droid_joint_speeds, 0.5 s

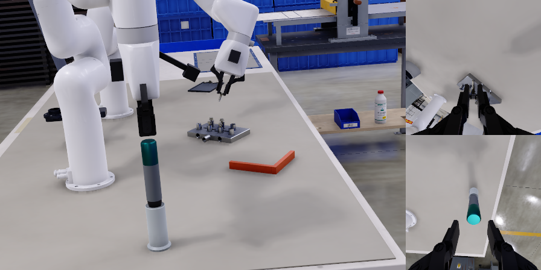R joints -20 -11 -41 119 -8 69 -62, 252 -718 265, 0 0 -100, 9 -100 0, 50. L joints 12 13 3 121 24 65 93, 441 142 113, -37 -29 -88, 92 -5 -38, 14. Camera 347 -1870 588, 1 95 -30, 100 -3 -7

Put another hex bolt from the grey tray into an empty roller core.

[0.00, 0.00, 0.00, 0.00, 0.00, 0.00, 0.00, 0.44, 0.14, 0.15, 0.26, -0.10, 0.35, -0.38, -0.44, 1.00]
